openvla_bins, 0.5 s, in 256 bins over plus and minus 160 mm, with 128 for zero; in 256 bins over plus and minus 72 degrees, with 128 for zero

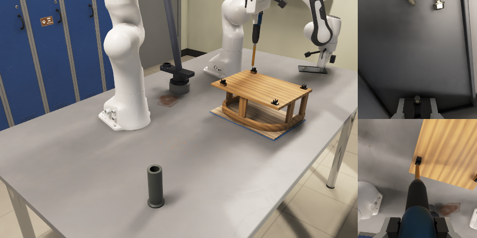R 319 -404 1296, 2 89 46, -50 41 -76, 34. L 804 -282 1791, 0 88 48, 55 -40 74, 6. Camera 620, 0 -88 -47

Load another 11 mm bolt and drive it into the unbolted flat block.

128 128 128 128 128 128 1 126 127 130 128 128 127 33
